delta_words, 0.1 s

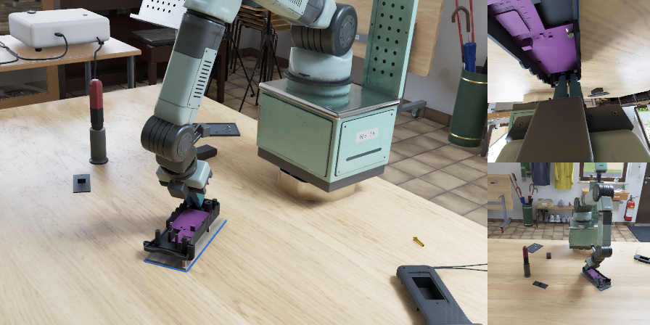R -67 586 1129, 20 81 55, -94 1 33, 9. Camera 1405, 2 40 91, 100 -6 0

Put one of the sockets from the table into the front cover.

R right 0 close 9
